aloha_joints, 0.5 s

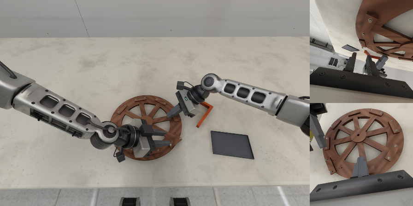R joints 53 35 -78 79 105 -58 -77, 430 -64 38, -16 65 -74, 97 23 0, 0. L joints 81 29 -134 119 -28 -25 106, 310 -32 77, 21 -79 -58, 94 32 -10, 30. Torso joints 437. Base. Head 0 53. Camera 114 1 542, 60 0 -80, 0 -100 0
[1.416, 0.506, -2.347, 2.080, -0.487, -0.430, 1.857, 0.27, 0.921, 0.618, -1.368, 1.382, 1.830, -1.013, -1.350, 0.00, 0.437, 0.000, 0.000, 0.000, 0.001, 0.925]

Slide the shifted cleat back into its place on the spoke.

[1.534, 0.090, -2.323, 2.034, 0.309, -0.828, 1.718, 0.27, 0.922, 0.619, -1.371, 1.382, 1.831, -1.010, -1.350, 0.00, 0.438, 0.000, 0.000, 0.000, 0.000, 0.925]
